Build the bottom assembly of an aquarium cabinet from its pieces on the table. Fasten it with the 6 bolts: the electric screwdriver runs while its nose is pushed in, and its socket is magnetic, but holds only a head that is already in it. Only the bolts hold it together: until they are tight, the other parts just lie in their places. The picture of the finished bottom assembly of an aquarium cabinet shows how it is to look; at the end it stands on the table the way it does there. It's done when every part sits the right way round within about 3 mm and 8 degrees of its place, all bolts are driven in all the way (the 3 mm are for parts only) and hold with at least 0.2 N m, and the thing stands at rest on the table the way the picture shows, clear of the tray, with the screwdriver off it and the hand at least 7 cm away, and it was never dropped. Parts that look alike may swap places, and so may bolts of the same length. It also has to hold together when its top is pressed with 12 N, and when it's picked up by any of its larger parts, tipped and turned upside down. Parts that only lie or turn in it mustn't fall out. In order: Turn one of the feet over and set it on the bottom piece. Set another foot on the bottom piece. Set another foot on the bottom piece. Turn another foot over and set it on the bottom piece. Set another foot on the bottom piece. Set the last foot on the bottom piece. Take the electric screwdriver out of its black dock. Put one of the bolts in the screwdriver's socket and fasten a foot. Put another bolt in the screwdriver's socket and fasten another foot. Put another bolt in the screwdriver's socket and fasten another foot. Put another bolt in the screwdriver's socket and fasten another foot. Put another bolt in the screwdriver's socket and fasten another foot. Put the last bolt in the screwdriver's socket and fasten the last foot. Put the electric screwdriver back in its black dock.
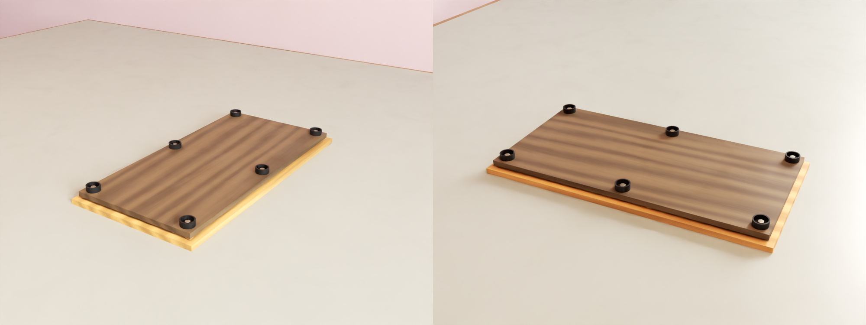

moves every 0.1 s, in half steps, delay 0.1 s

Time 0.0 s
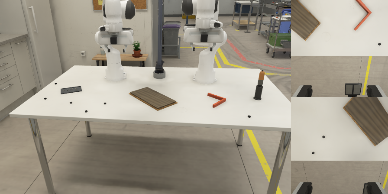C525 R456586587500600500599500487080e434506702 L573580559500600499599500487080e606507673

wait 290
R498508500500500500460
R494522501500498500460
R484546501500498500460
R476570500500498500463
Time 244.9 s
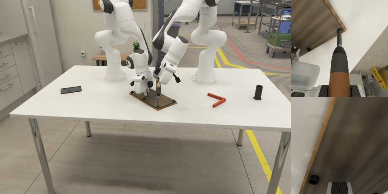C525 R497664608514599493546500589002e451524661 L514631570452588498505500400030e586518649

R500510500 L500512500
R500506500
R500504500
R500504500
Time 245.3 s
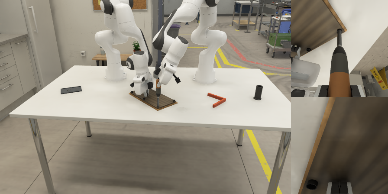C525 R497666608514599493546500589002e452525660 L514631570452588498505500400030e586518649

hold
R500502500
R500502500
R500504500
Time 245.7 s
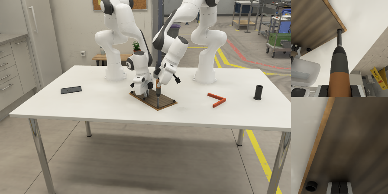C525 R497667608514599493546500589002e452525660 L514631570452588498505500400030e586518649

hold
R500504500 L500508502
hold
R500506500
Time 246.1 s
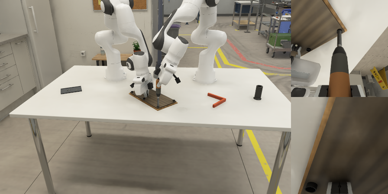C525 R497667608514599493546500589002e453525659 L514631570452588498505500400030e586518649

R500510502
R500514502
L500504502
L500498500
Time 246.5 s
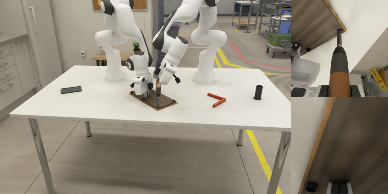C525 R497667608514599493546500589002e453525659 L514631570452588497505500400030e586518649

L500492500
L500484500
L500474500
L500472500
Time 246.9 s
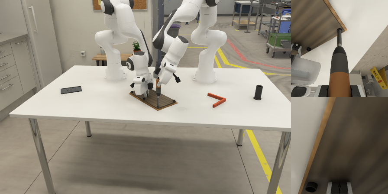C525 R497667608514599493546500589002e453525659 L514630570452588497505500400030e587518650

hold
L500496502
hold
hold
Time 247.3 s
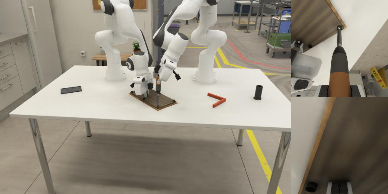C525 R497667608514599493546500589002e453525659 L514626570452588497505500400030e588516652

hold
hold
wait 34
R500506502
R500494500
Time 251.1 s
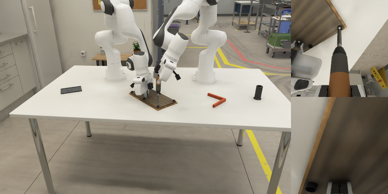C525 R497667608514599493546500589002e453525659 L514626570452588497505500400030e588516652

R503472493501496496500
R510444476500490488500
R511436459500486480500 L500492500
R513444451503482473500e418498485 L500478500
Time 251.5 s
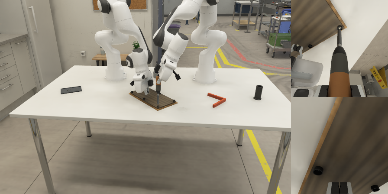C525 R499660605519598493542498591002e448523661 L514626570452588497505500400030e588516652

R512456447502480469500 L501456508
R509464451500480467500 L501434528500502500500
R504470455498482468500 L501420547
R501474461498482468500 L501418561500504500500
